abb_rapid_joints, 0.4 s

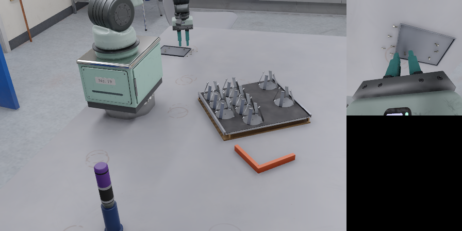R joints -69 70 32 78 -45 45 4, 29 542 41, 0 0 -100, -93 -36 0, 24. Camera 714 -1230 812, -34 78 -52, 93 36 -7
MoveAbsJ [-68.7,70.0,31.6,77.8,-44.5,44.8,4.5], vmax, fine, tool0;
g_MoveTo 24.1;

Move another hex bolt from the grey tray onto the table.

MoveAbsJ [-68.8,71.3,31.3,77.3,-45.4,44.0,2.9], vmax, fine, tool0;
g_MoveTo 11.1;
